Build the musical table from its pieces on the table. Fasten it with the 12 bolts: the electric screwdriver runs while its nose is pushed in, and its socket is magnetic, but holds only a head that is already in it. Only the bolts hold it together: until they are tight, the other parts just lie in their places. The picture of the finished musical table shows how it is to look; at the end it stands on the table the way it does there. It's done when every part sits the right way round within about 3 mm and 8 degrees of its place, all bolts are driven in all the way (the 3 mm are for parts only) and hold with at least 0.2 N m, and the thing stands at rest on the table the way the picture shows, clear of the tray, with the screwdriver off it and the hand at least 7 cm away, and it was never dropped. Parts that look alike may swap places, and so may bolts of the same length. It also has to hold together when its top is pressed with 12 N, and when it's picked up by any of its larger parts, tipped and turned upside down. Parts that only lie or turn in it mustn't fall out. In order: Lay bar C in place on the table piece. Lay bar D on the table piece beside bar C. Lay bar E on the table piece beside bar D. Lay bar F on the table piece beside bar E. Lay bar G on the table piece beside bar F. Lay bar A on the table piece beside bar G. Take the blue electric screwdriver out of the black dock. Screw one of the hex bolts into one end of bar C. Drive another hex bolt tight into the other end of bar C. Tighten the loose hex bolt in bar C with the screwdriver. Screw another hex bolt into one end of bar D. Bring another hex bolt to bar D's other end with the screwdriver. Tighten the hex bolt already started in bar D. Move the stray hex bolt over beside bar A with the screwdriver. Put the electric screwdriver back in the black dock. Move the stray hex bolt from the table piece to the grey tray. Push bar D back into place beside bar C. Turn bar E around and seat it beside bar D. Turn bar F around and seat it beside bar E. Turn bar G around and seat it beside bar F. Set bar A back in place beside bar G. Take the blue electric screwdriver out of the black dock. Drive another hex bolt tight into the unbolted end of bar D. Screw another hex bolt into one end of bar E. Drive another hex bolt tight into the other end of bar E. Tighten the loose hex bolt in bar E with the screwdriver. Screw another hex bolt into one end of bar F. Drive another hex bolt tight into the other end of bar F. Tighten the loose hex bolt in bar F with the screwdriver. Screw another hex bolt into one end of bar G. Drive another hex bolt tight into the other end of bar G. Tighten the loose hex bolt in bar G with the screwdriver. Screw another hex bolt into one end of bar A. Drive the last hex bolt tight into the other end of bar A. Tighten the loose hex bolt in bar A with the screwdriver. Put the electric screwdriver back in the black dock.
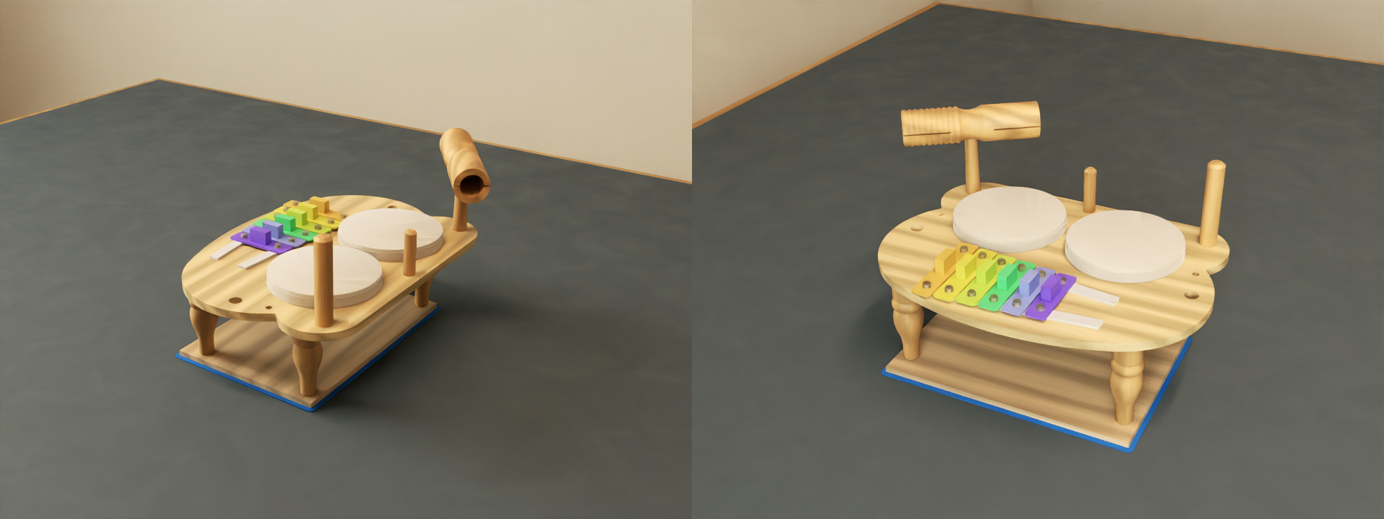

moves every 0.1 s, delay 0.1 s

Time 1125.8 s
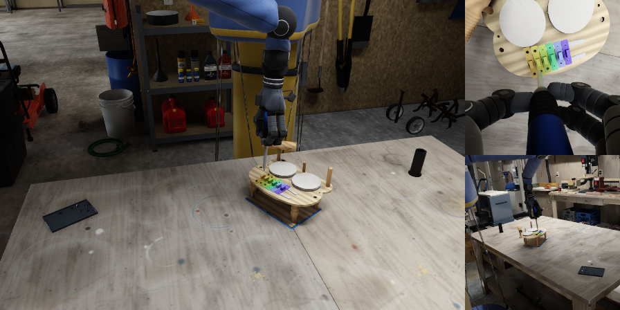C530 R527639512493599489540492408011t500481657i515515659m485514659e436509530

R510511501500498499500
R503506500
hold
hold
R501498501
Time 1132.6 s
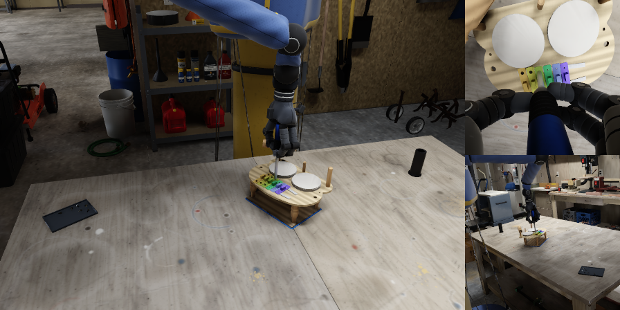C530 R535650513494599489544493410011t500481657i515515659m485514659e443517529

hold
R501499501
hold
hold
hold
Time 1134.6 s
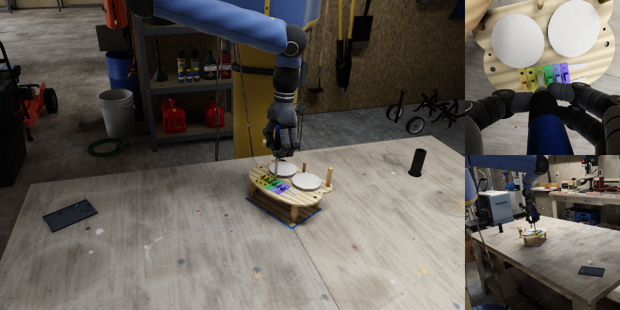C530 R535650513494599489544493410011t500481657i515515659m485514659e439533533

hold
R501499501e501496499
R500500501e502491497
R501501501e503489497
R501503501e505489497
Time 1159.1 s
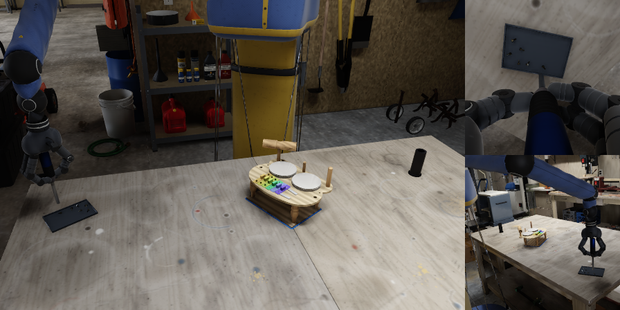C530 R355666499496600499433497426011t500481657i515515659m485514660e351527595

R501499501
hold
hold
hold
hold
hold
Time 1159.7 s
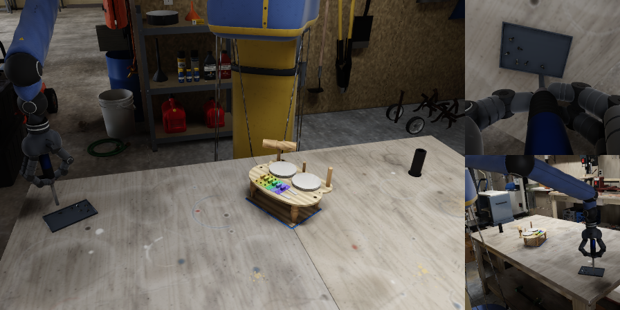C530 R355667499496600499433496426011t500481657i515515659m485514660e350527596

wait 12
R502498499
R503500498
R504501497
R504501497
R503500498
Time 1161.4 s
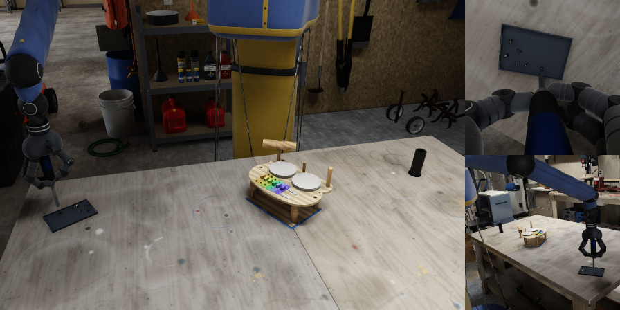C530 R355668498496600499433496426011t500481657i515515659m485514660e351528594

R503500499
R504501499
R504502499
R502501499
R501501500
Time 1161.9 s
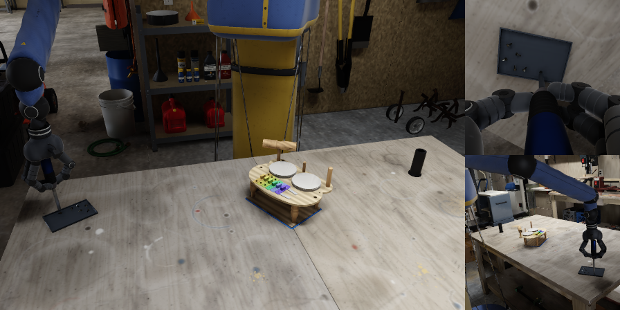C530 R356670497496600499433496426011t500481657i515515659m485514660e353529592

R501501501
R501501501
Rm500491496
R501498501
R502498501
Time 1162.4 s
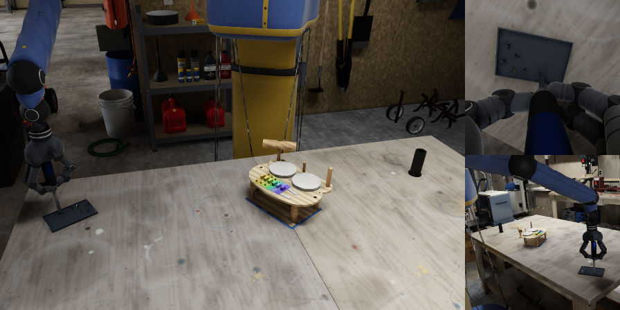C530 R356671497496600499433496426011t500481657i515515659m485514660e353530592

R502499500
R501500500
hold
R501499501
R501499501
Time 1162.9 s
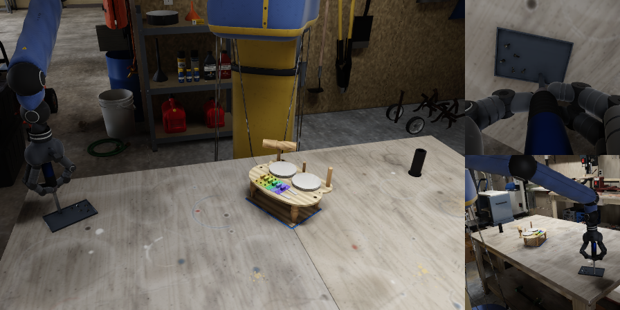C530 R356672497496600499433496426011t500481657i515515659m485514660e354531592

R501500501
R501497501
hold
hold
hold
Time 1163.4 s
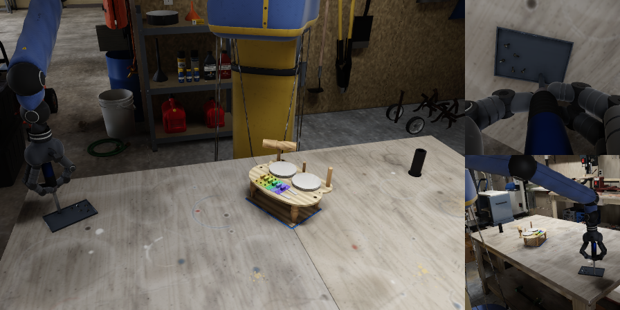C530 R356673497496600499433496426011t500481657i515515659m485514660e354531592

hold
R502497501
hold
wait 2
R501499501
R502500500500499500500
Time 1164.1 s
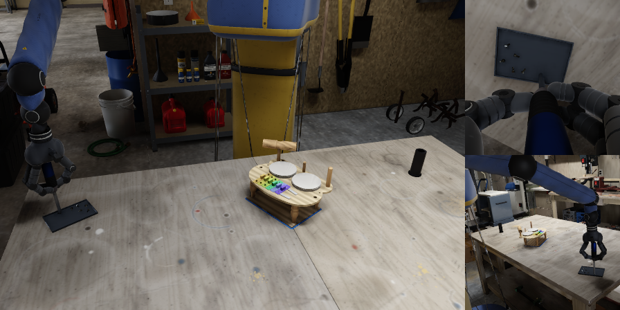C530 R356673497496600499433496426011t500481657i515515659m485514660e354531592

R503499498500497500500
R503499496500493500500
R503499494500488500500
R503499492500483500500
R503498493499479500500
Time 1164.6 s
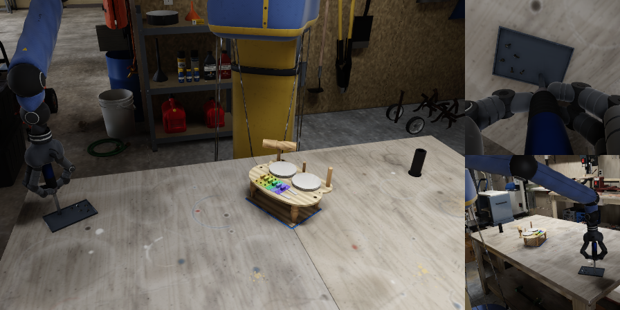C530 R357673494496600499444497417011t500481657i515515659m485514660e355530589

R503499494499477500500
R503499494500476500500e507496488
R504499493500476500500
R504499493499477500500
R503499494499477500500
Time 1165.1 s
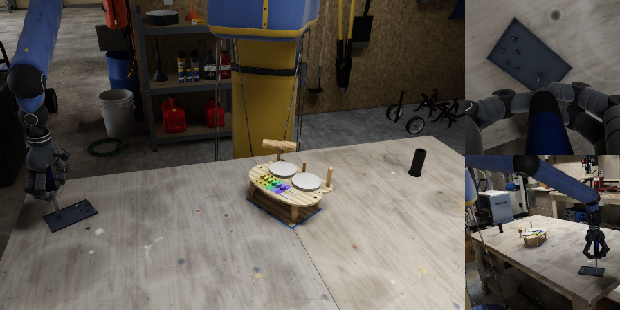C530 R358673490497600497485496401011t500481657i515515659m485514660e357527585

R502499493500477500500e510497487
R503499492500477500500
R504499492499477500500
R504499493500477500500
R502498493500476500500i500486493
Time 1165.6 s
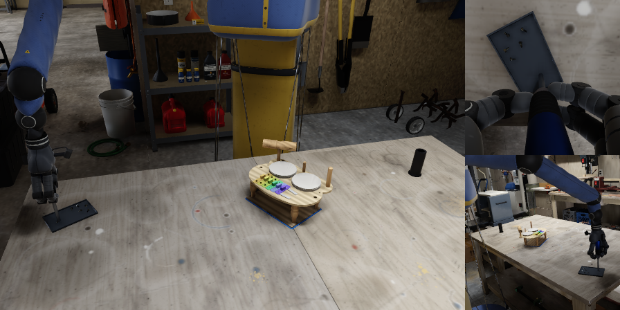C530 R359673486499600496525496403011t500481657i515515659m485514660e360525581

R503498492499477500500e512497485
R503498491499478500500
R503498489499483500500
R501498491500492500500
R500497492
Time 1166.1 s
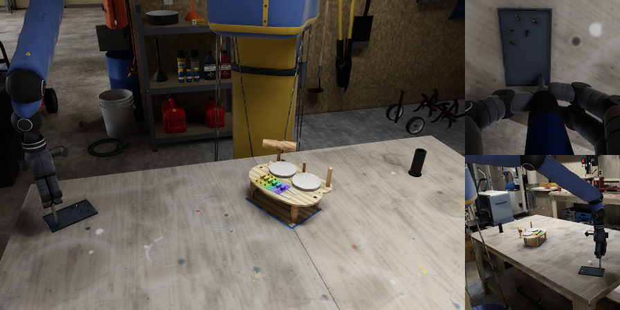C530 R360673481501600495562496421011t500481657i515515659m485514660e365522575

R499497494
R500497496
R500497497
R500497498
hold
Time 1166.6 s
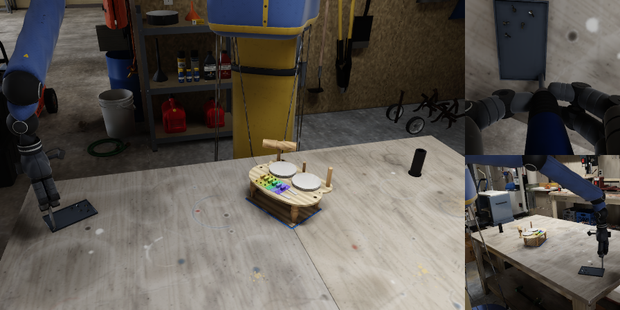C530 R359673477502600496563496422011t500481657i515515659m485514660e368523572

hold
hold
hold
hold
hold
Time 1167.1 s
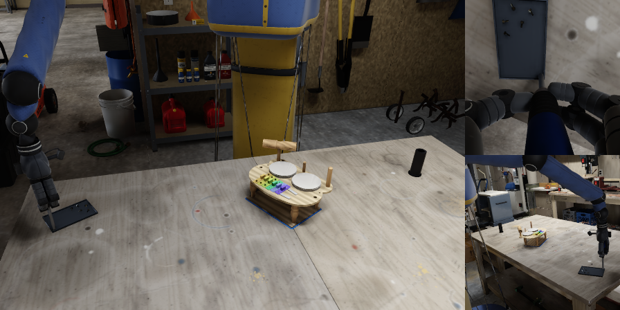C530 R359673477501600496563496422011t500481657i515515659m485514660e368523572

R501494502500503500500
R502490503500506500500
R502490504500512500500
R502493504500518500500
R502496505500523501500
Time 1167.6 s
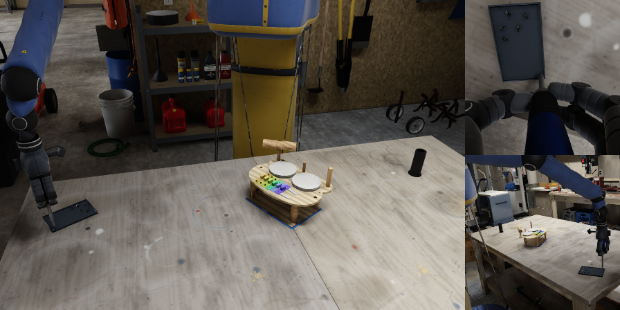C530 R359670478501600495551496414011t500481657i515515659m485514660e366522574

R501496505500525500500
R502497504500525500500e501510501
R503497504500526500500
R503497503500526500500
R501497504500526500500
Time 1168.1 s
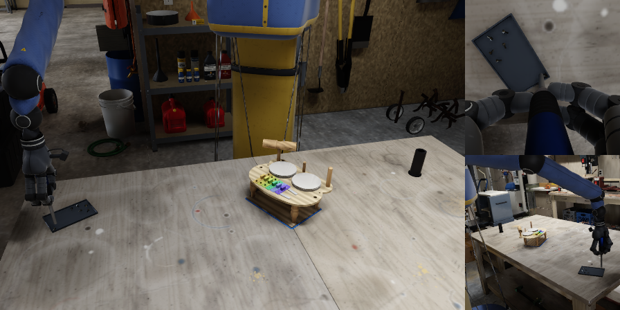C530 R360670480498600496505496400011t500481657i515515659m485514660e363525577

R502498504500526500500e504511499
R502498504500526500500
R502498503500526500500
R502499504500526500500
R503498504500525500500e504510497
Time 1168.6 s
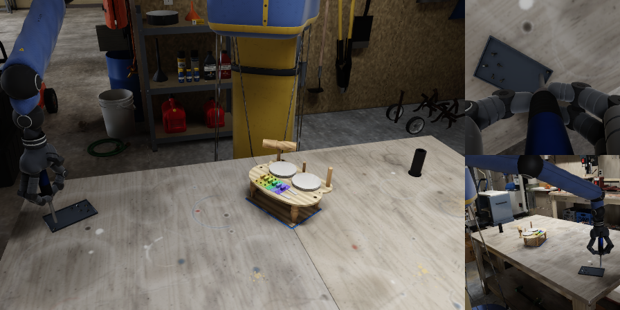C530 R360670481497600497456496410011t500481657i515515659m485514660e363530580

R504496503500525501500
R503497504499525500500
R501498506498525498500
R498499511493522494500
R495500515487519491500e469510548
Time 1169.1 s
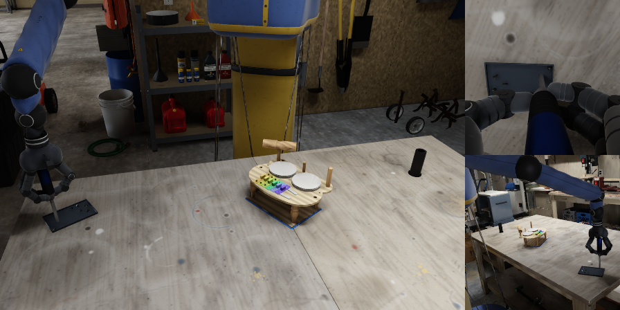C530 R361670483498600496420496441011t500481657i515515659m485514660e361534583

R494501519483518490500
R498500520482518491500
R500502520481517492500
R503504520480517493500
R505504518481515495500e484513556
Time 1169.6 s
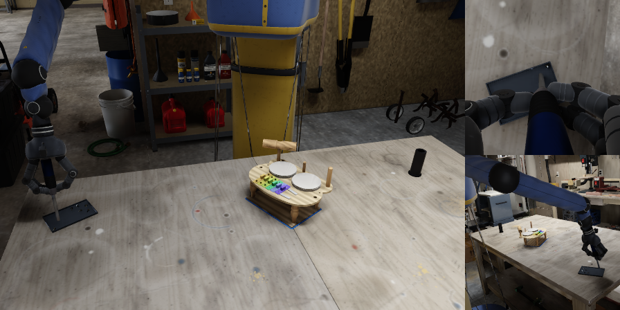C530 R359672493506592462403496477011t500481657i515515659m485514660e342542623

R507504515483513497500
R508505514484513497500
R508506513484513498500e499523539
R508506511485512500500
R509507512485512501500e505525528
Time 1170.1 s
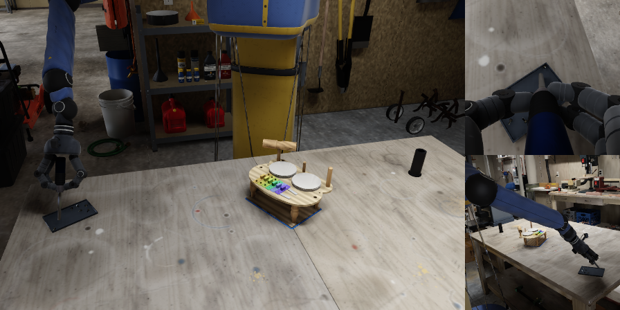C530 R361675499497580440400497501011t500481657i515515659m485514660e339547641

R513509512482514501500
R516513514480516503500
R517513512480517504500
R517513509481517505500e524546498
R515513507483515506500
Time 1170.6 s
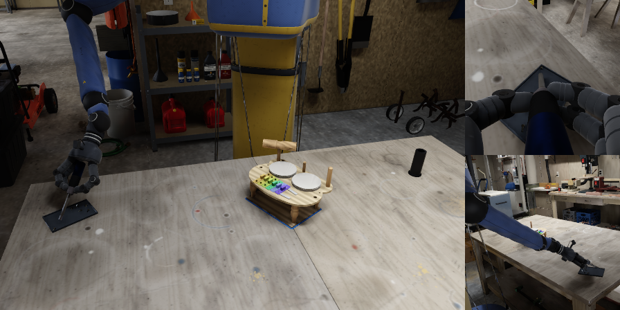C530 R367681504475557422404499530011t500481657i515515659m485514660e344564652

R513513505485514506500
R510510503488511506500
R509507502491508505500
R505502501495505504500
R504500501
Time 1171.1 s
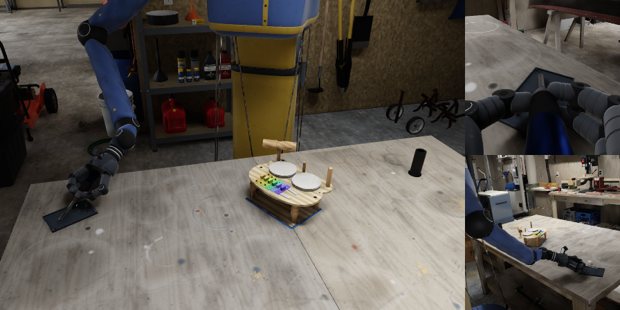C530 R371686505455538419412500548011t500481657i515515659m485514660e358584648

hold
hold
hold
hold
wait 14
R500498499
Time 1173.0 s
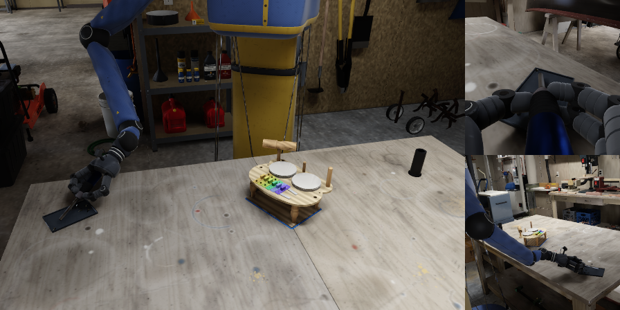C530 R372687505454536419413499549011t500481657i515515659m485514660e360587646

R500499497m500490495
R500499495e500500494
R500499495
R500499495
R500499495t500515490
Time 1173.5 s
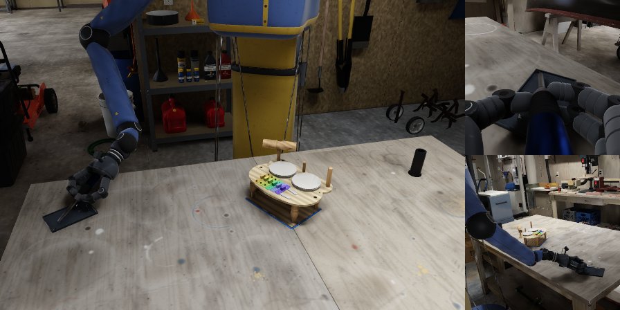C530 R371687502454536419413499549011t500481657i515515659m485514660e360587645

R500499495
R500499495
R500499496
R499499497
R500499499
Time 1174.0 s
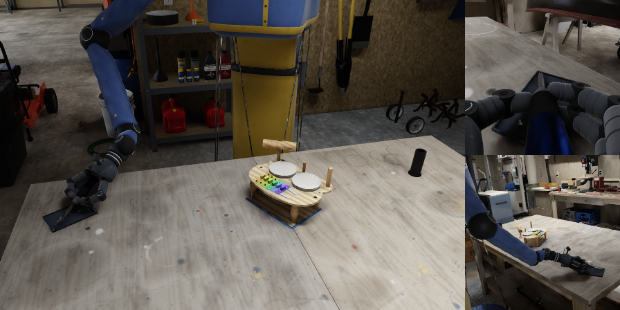C530 R370688499454536419413499549011t500481657i515515659m485514660e361588643

R501499500
R501500501
hold
R501499501
R502500500
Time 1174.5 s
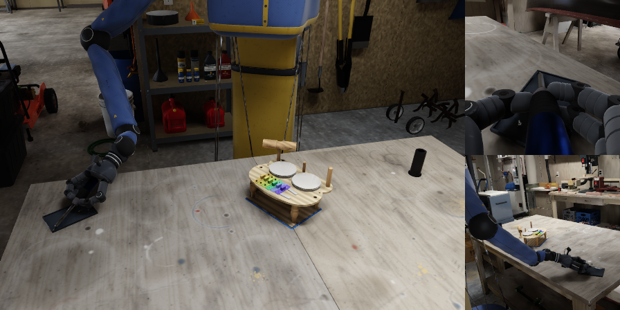C530 R370689499454536419413499549011t500481657i515515659m485514660e362588643

hold
R502500501
R502500501i500487493
R501497501
hold
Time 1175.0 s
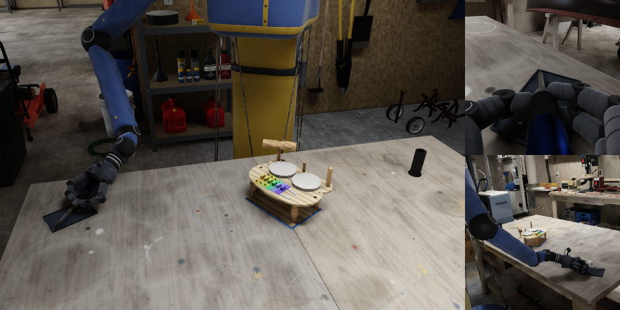C530 R370690499454536419413499549011t500481657i515515659m485514660e362589642

hold
R502498500
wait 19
Rm500489494
hold
hold
hold
hold
hold
R501498500
R500499500
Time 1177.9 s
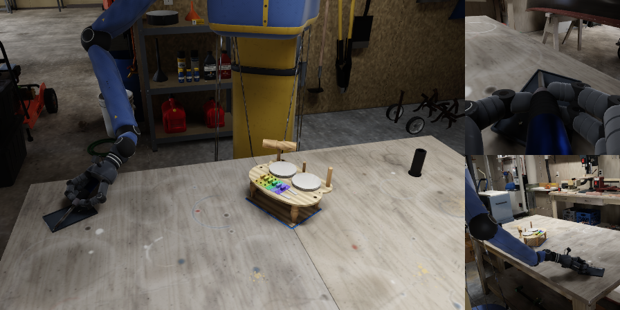C530 R370689499454536419413499549011t500481657i515515659m485514660e362589643

R499500499
R499499499t500515491
R499499498i500487494
R499499497
hold
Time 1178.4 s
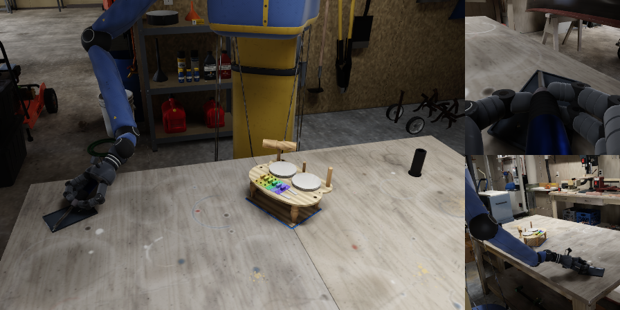C530 R369690498454536419413499549011t500481657i515515659m485514660e362589642

R501499498
R501499497
R501499496
R502498496
R502498496501500499500
hold
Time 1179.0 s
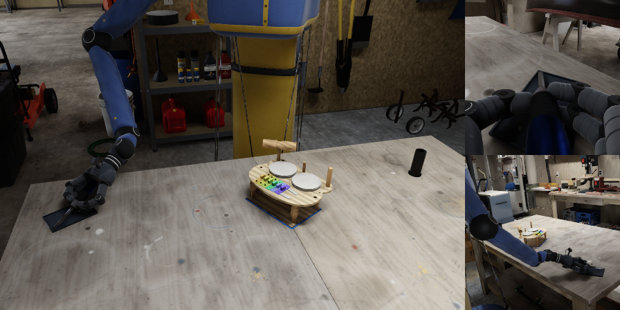C530 R370690497454535419413499549011t500481657i515515659m485514660e363590642

R501498497
R501498497
R502498497
R501499497
R500499497
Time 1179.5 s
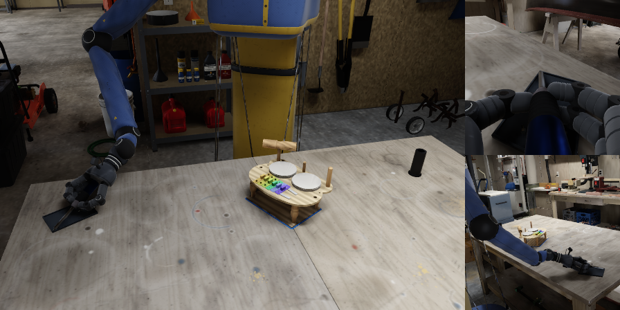C530 R370690496454536419413499549011t500481657i515515659m485514660e363590641

R499499497
R499499496
R499500496m500489494
hold
hold
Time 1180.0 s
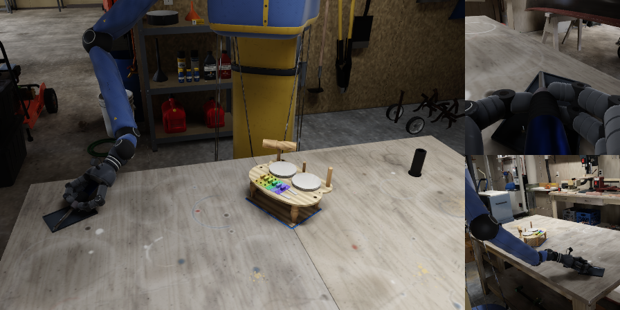C530 R370690496454536419413499549011t500481657i515515659m485514659e364590641

hold
hold
R500499497501500500500
hold
hold
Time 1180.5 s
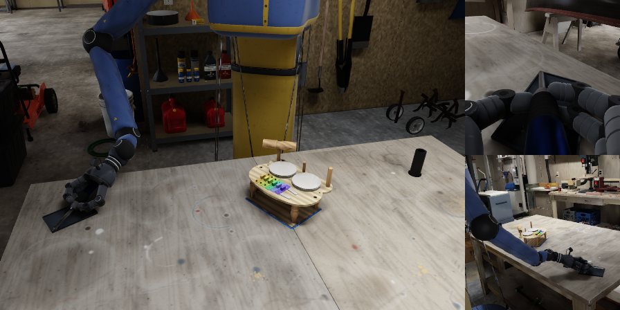C530 R370690496453536419413499550011t500481657i515515659m485514660e364591640

hold
hold
R499499499
R499498500
R500497501
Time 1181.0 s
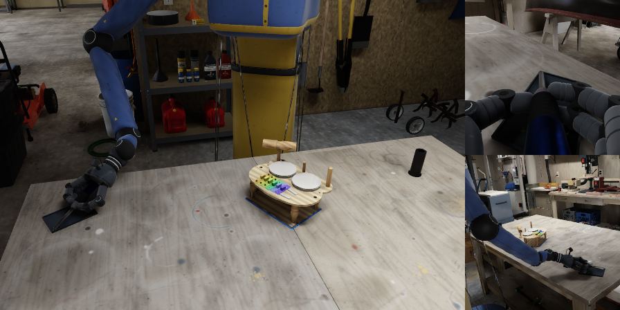C530 R370690496453536419413499550011t500481657i515515659m485514660e364591641

R501497503
R501494509e494494504
R501492516
R501491516
R501492512
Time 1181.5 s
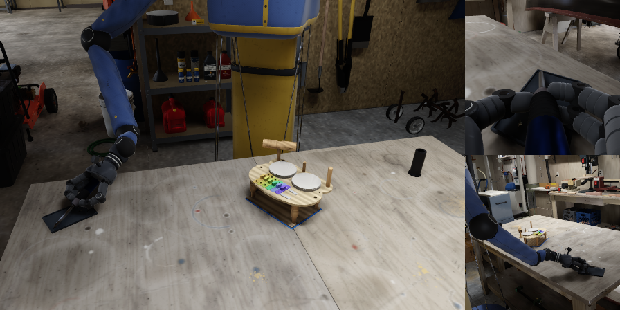C530 R370689499454536419413499549011t500481657i515515659m485514660e362589643

R501495506
hold
R501498500
hold
hold
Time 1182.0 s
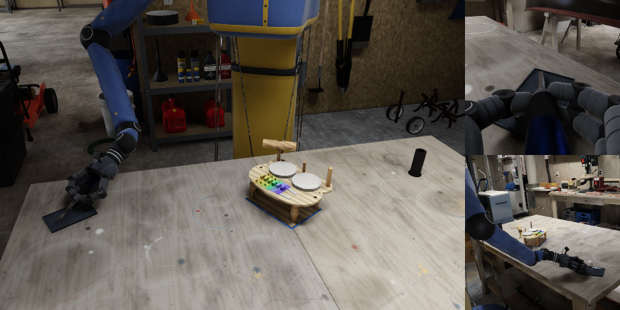C530 R370687503454536419413499549011t500481657i515515659m485514660e360588646

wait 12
Ri500486493
hold
hold
hold
R502490501
R503480501500499500500e491489503
R512472503502496499500
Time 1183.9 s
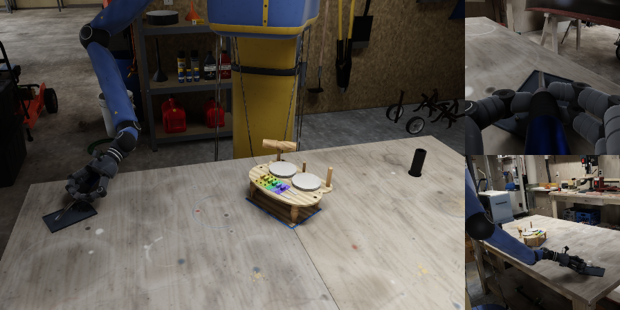C530 R370685503454536419413499549011t500481657i515515659m485514660e360587646

R524470506505491498500
R535471507508486498500e476467512
R541474507510482497500m500489493
R544476506512478497500e475459509
R545479506514476498500
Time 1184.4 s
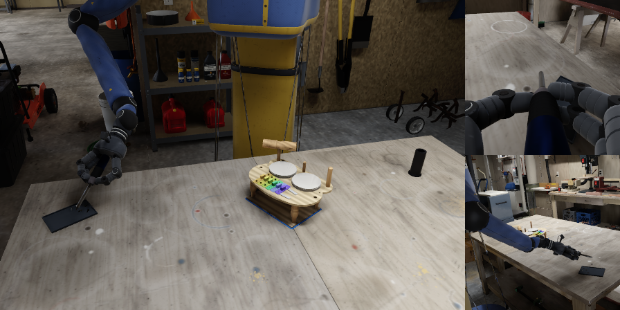C530 R387671505474548416404497528011t500481657i515515659m485514660e349573651

R541480504514475499500
R537479502515474499500e484463493
R537480500515475501500
R538480497515475502500
R538481496515475503500e497478467
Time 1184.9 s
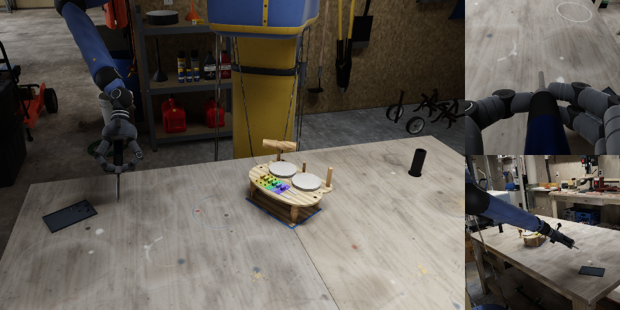C530 R409662506509568427402494483011t500481657i515515659m485514660e341555650

R537481494515475505500
R537484492514475506500
R538485490514476507500e511488444
R541485489513476508500
R544485489512476509500
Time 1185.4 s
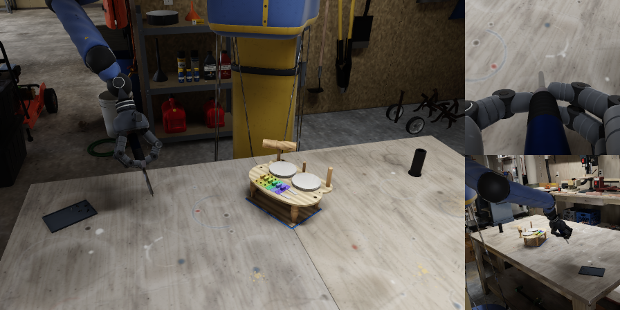C530 R430654503528584454420494440011t500481657i515515659m485514660e342547628

R547486490511476510500e528488428
R550486491510476512500
R549486492509476512500
R551487493508476512500e545485429
R553487494507477513500
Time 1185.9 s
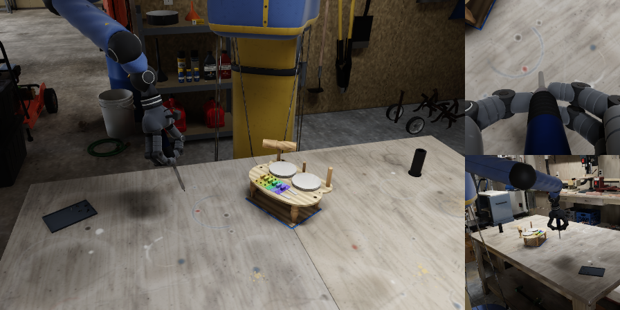C530 R455649498525595481456494411011t500481657i515515659m485514659e357541592

R554488497505478513500
R553489500504479512500e553486443
R553489502503479512500e556479445
R555490504501480512500e560469445
R556491506500481511500e563472451
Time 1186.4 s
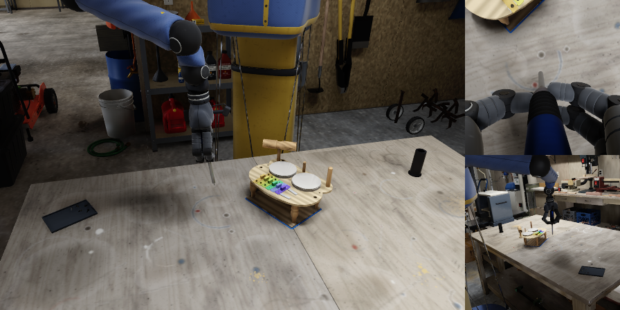C530 R483644498508600495496495400010t500481657i515515659m485514659e384532559

R557490506500482510500e565469456
R555490505499483508500e565469462
R553490506499484505500e559467469
R553489507500484502500e553471476
R547493505501486501500m500489494
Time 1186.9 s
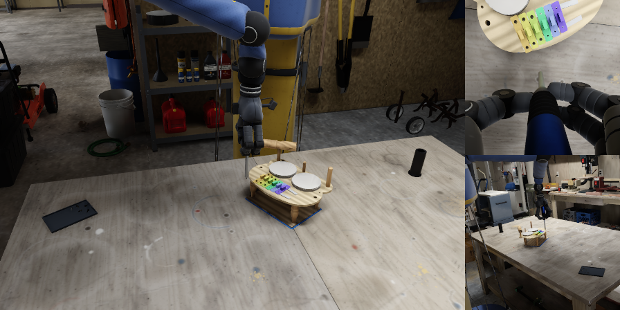C530 R512640500495600494530495405010t500481657i515515659m485514659e418515536

R541499503501489499500
R528508503500493499500e522508494
R515513502500496500500
R505510501t500514492
R502502500
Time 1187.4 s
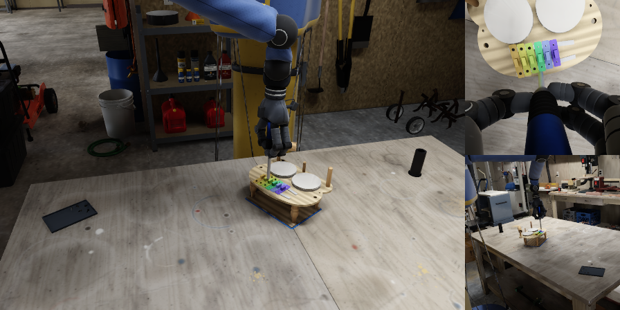C530 R527643501496600494544497410010t500481657i515515659m485514659e436514531

hold
R500498502499500499500
hold
hold
hold
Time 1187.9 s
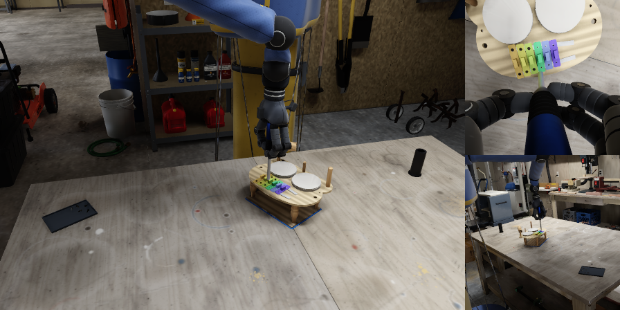C530 R527643502497600493544496410010t500481657i515515659m485514659e434515531

hold
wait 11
R502499501
R502501501
R502502501
R502503500
